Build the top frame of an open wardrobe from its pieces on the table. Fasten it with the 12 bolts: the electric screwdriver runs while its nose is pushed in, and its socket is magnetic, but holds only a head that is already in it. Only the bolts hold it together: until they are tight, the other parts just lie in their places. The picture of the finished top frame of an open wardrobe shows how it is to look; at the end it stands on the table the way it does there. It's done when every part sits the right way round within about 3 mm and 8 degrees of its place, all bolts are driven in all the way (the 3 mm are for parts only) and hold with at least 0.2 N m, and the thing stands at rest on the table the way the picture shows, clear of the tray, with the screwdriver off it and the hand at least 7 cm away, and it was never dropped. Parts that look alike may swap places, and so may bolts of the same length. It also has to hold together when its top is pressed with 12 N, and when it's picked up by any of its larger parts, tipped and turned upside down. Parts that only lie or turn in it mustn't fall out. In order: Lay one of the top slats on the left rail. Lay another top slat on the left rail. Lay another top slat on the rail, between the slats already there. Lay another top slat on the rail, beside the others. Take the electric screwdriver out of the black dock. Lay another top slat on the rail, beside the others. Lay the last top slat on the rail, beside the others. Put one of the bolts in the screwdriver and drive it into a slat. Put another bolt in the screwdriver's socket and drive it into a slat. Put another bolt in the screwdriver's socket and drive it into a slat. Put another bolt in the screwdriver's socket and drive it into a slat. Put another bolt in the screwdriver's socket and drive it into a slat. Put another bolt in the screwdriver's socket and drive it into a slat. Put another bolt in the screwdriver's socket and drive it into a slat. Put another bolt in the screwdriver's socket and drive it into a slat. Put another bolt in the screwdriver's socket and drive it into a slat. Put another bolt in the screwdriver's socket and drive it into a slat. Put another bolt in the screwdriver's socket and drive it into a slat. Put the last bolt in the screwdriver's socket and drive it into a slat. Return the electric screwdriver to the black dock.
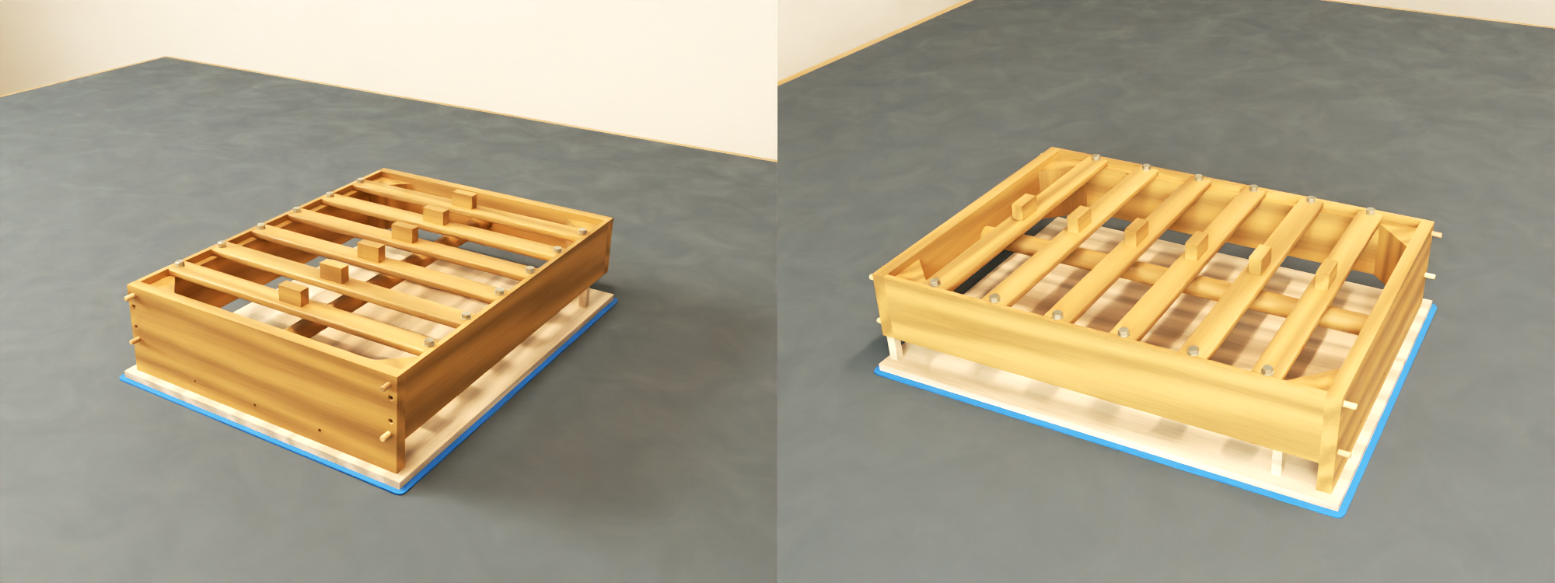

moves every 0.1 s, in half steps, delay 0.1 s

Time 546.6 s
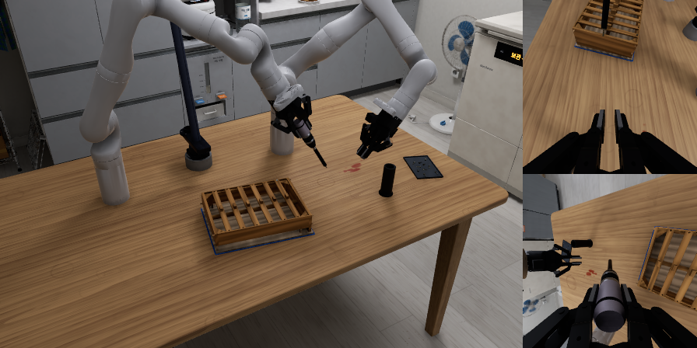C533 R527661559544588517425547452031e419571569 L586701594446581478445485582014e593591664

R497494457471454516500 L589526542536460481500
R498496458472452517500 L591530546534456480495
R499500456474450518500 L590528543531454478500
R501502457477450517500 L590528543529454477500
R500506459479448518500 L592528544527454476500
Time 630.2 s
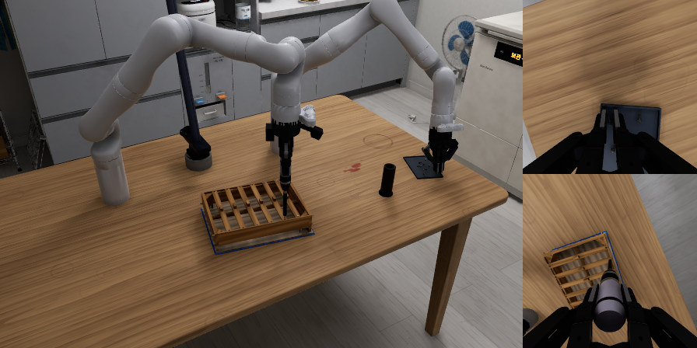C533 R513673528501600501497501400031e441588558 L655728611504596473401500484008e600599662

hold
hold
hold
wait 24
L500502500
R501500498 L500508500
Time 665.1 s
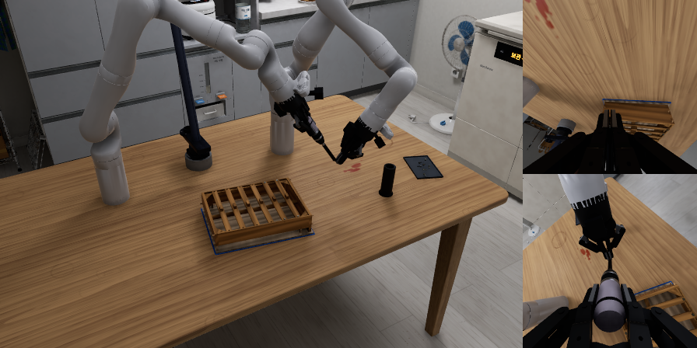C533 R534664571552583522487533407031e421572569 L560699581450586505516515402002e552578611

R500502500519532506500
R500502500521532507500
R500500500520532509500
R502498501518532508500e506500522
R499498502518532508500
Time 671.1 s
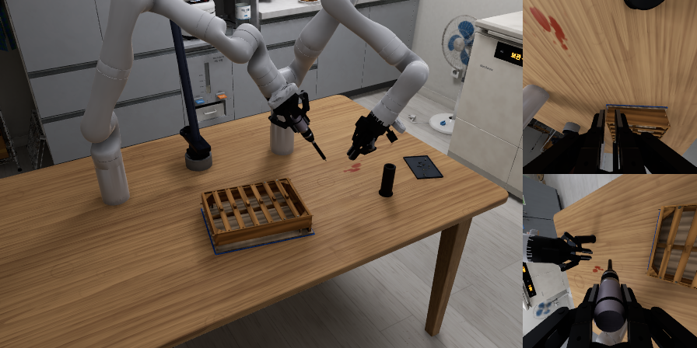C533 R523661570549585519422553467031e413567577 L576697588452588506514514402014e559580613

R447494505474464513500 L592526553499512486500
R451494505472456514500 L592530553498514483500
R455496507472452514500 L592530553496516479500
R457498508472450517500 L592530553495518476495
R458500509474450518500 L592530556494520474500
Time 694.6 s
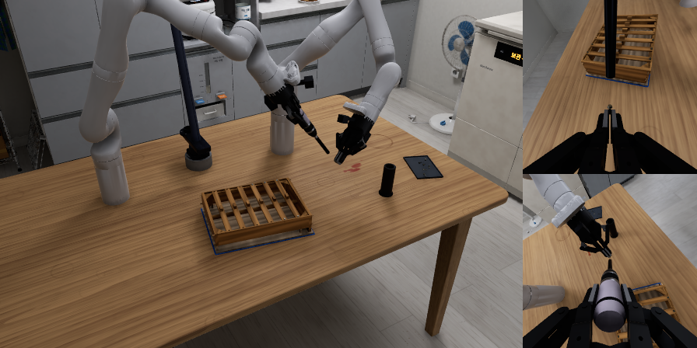C533 R528657569554581522505523403031e413568569 L560700582447570452445515582002e590589676

hold
hold
R501498498
hold
hold
hold
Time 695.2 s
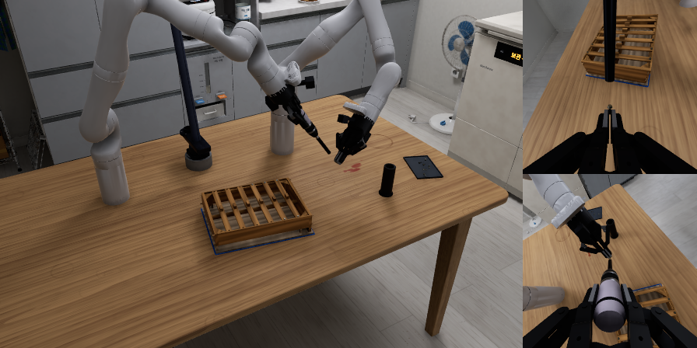C533 R529657569554581522505523403031e413568569 L560700582447570452445515582002e590589676

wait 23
R502502501
R505508503e508502507
R510518506
R517524507
R517524507
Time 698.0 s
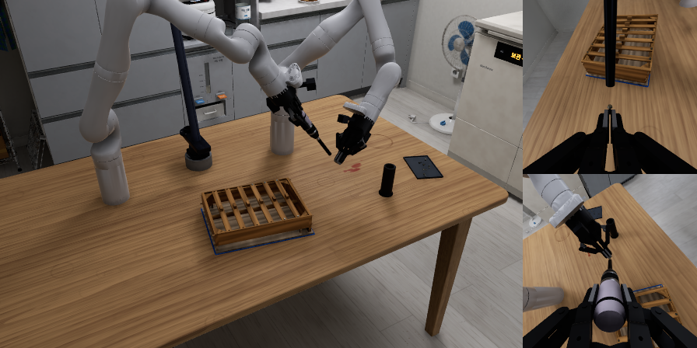C533 R530660570554581522504523403031e416569569 L560700582447570452445515582002e590589676

R512518507
R510510503
R506506501
R504504500
R503504502
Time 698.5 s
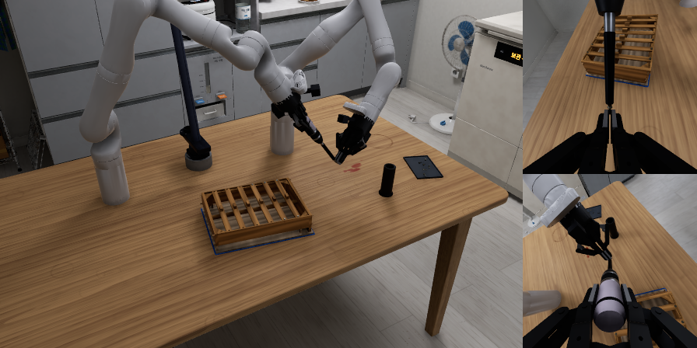C533 R533664571554581522505523403031e419571569 L560700582447570452445515582002e590589676

R503504502503502499500
R502502501506508501500
R500502500510516503500
R500502500515524506500
R501500503518530508500
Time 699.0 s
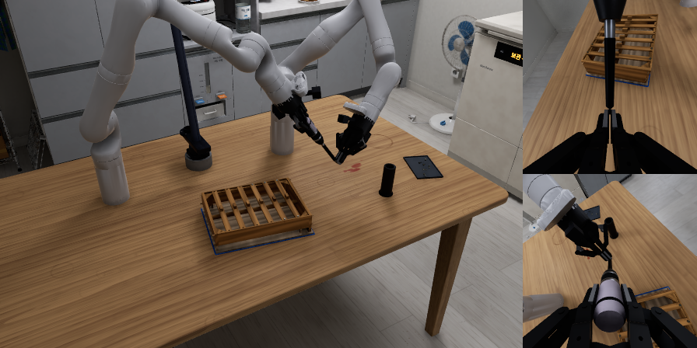C533 R534665571554581522496529404031e419571570 L560700582447570452445515582002e590589676

R499500502520532509500
R499500502521532507500
R500500500521530507500
R500498500520530509500
R500498500520532509500
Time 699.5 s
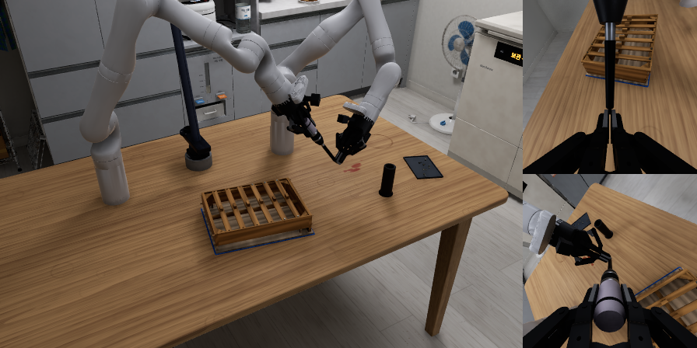C533 R534665571554581522467544417031e420571572 L560700582447570452445515582002e590589676

R499500502521532507500
R500498500520532509500
R502498501520532509500
R500498500520530509500
R500500500520530509500
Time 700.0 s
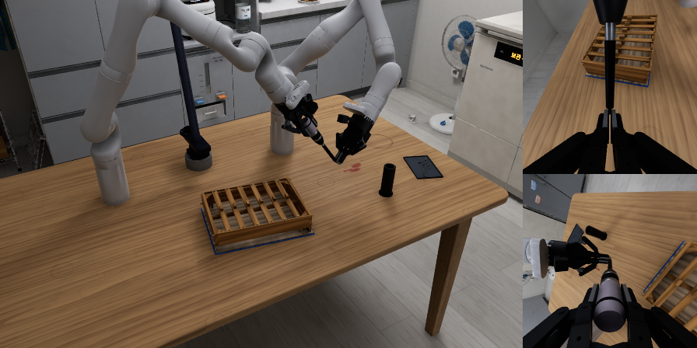C533 R534665572554581521441555440031e421571575 L560700582447570452445515582002e590589676

R500500500520532509500
R501500503520532509500
R500500500520532509500
R500500500518528508500
hold
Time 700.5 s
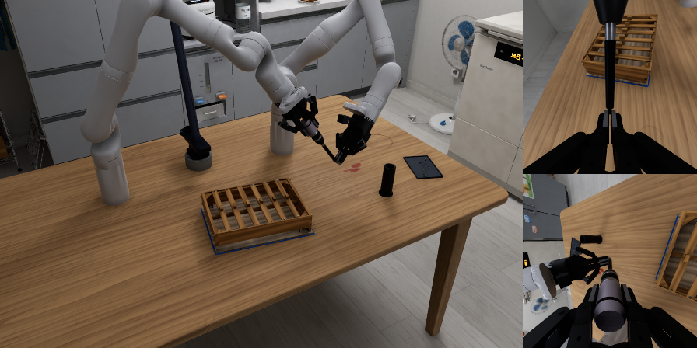C533 R534665572554581521424558471031e421571577 L560700582447570452445515582002e590589676

R499500502502504501500
hold
R500500500
hold
hold
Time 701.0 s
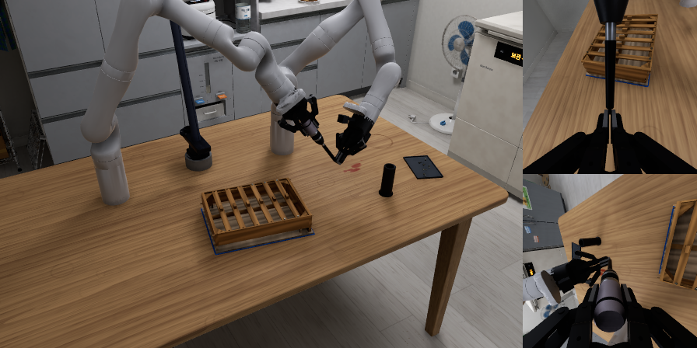C533 R534665572554581520422558476031e421571577 L560700582447570452445515582002e590589676

hold
hold
hold
hold
L500498500
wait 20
L500500500500500500508
hold
hold
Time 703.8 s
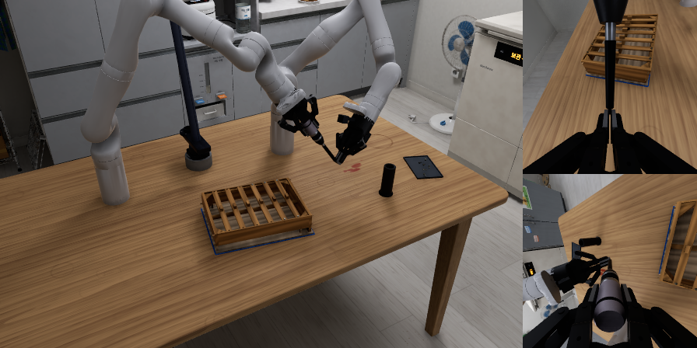C533 R534665572554582520422558475031e421571578 L560700582447570452445515582015e590589676

hold
hold
R493488496 L509492509
R484480491 L519484520
R471476475498498499500 L538484542503498499500
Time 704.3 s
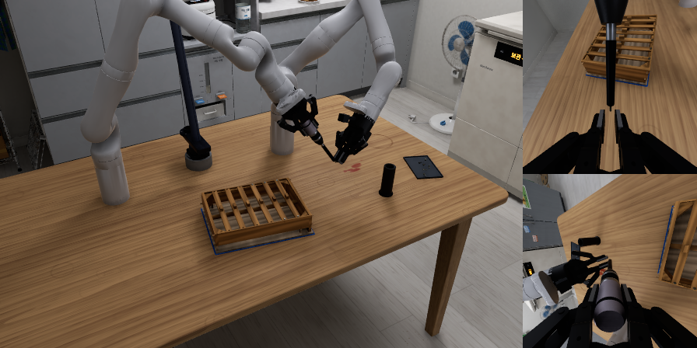C533 R533664571554582520422558475031e420570577 L562698584447570452445515582014e588588678

R459484459496494503500 L551492565504494500500
R453490449490486506500 L565504580507488499500
R457490446482478508500e490496492 L566514587512482500500
R463488447475468509500 L572522588516474500500
R467492448472458514500 L575524583519468499500
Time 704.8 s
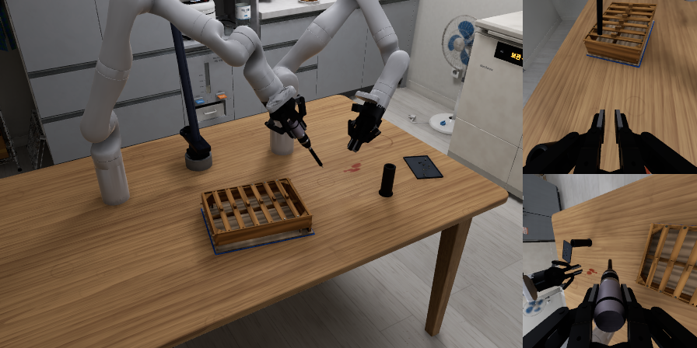C533 R522660558547587518425549456031e416568574 L578699604455574451434509575014e581585689

R472496448471454516500 L585528570522460498500
R475498447471452516500 L596530553523454497495
R476498448472452517500 L607530534523448497500
R475500450475450520500 L610530516520446497500
R475502450478450520500 L613528499517446498500
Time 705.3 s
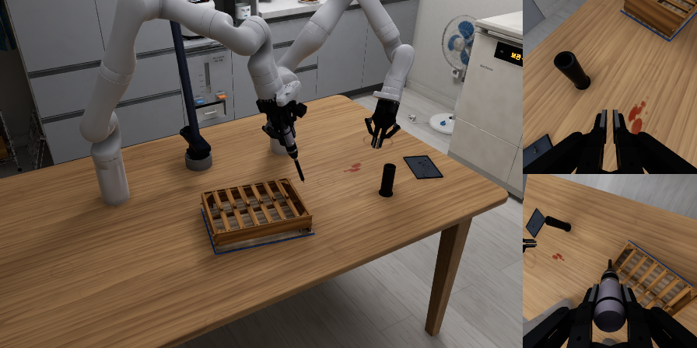C533 R514660545526596510448523418031e423573569 L604707617477584451409499541008e578583688

R475506450479448521500 L612526484514446496500
R476510448482450520500 L609526473509448496500
R475514450487452520500 L608528471506454497500
R474520449489458519500 L601536471505462496500
R472528452492466514500 L593544472503468495500
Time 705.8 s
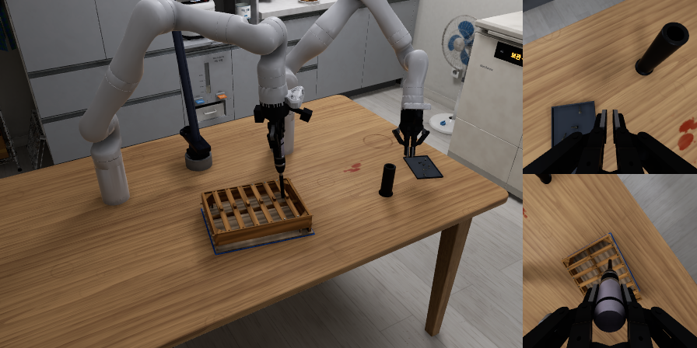C533 R507663531506600503487504401031e432580563 L633715611499588453400498498008e587587677

R476532461495480509500 L567550478500476496500
R481532473497490505500 L543546485499484497500
R490528490 L521538491
R496522495e506502506 L510530494
R498516499 L503520499
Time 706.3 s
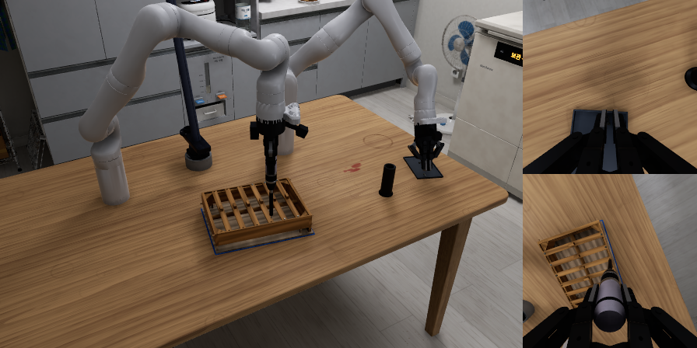C533 R503671525501600501497501400031e434581561 L644726608506588453401499486008e596595674

R500510500 L500514500
R500506500 L500508500
hold
hold
hold
hold
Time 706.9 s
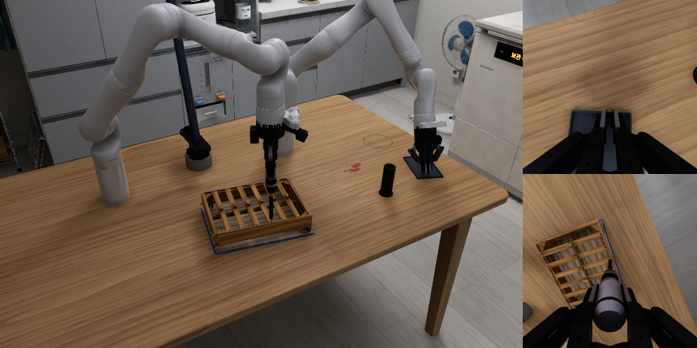C533 R503673525501600500497500400031e434582561 L644728608506588453401500486008e597597674

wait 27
R499500502 L500504500
L500512500
R499502502 L500516500
L500512500
R500502500 L500506500
R500502500
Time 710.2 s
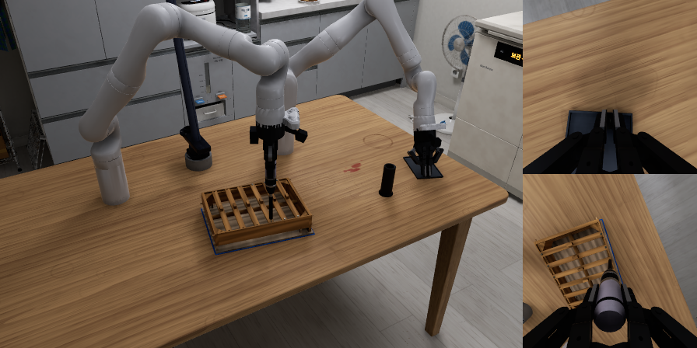C533 R503673525501600500497500400031e434581561 L644730608506588453401500486008e598598674

hold
R499502502
hold
R500498500
hold
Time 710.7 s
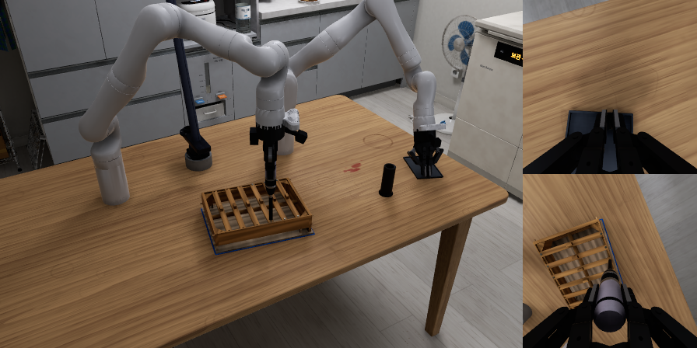C533 R503674525501600500497500400031e434582561 L644730608507588453401500486008e598598674

hold
hold
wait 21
L500502500500498500495
R499502502
R499504502 L500502500500500500500
